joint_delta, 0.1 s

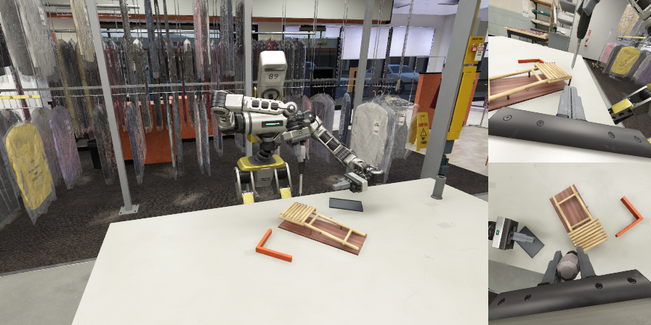R joints 121 18 -105 99 100 -67 55, 468 11 266, 35 18 -92, 42 -91 -1, 28. L joints 29 39 -23 74 -54 84 -87, 469 177 115, 0 -99 -13, -100 0 0, 0. Torso joints 350. Base. Camera 1436 -471 630, -92 22 -34, 24 97 -2

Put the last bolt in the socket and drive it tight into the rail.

R493530489532483508501473 L500500500501500499500505 B500500500
